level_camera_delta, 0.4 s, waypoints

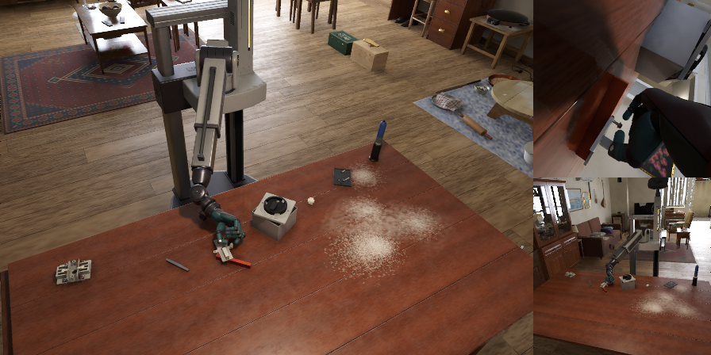R -89 1117 899, 12 30 -95, 98 9 16, 7, tips 18 29 104, 18 66 105, 6 36 86, -8 32 78, -18 32 70. Base. Camera 1919, 2 66 75, 100 -3 0

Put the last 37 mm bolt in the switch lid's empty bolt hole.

R501460520483499520501t499499500i500500500m500500500r500500500l500500500
